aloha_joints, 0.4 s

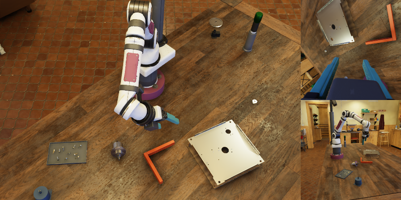R joints 51 30 89 -5 104 -50, 305 -198 990, 13 58 -81, -63 -58 -51, 56. Camera 673 -657 1880, -42 44 -79, 70 71 2
[0.887, 0.522, 1.551, -0.092, 1.818, -0.872, 0.70]

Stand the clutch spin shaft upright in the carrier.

[1.167, 0.624, 1.765, 0.188, 1.754, -0.781, 0.70]
